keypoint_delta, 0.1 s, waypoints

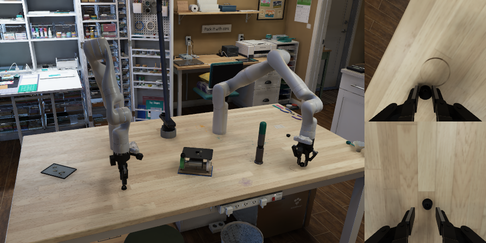R -264 834 1284, 0 100 0, 35 0 -94, 41. L 645 855 1490, 1 100 0, -78 0 62, 25. Camera 891, 0 39 92, 100 -1 0

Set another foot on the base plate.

R500500500500500500501499500 L524502528481493438442493469
